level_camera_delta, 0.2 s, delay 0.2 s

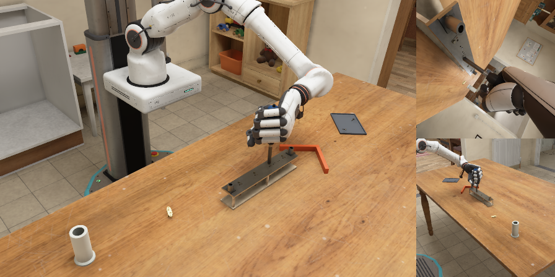R 100 556 886, -98 20 -8, 12 17 -98, 0, tips 49 91 146, 29 59 91, 8 55 93, -14 51 86, -31 49 81. Base. Camera 717, 1 55 84, 100 -1 0

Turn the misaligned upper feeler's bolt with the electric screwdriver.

R498503501500500501500t499501499i501507492m500509492r498511491l500507492 B500500500
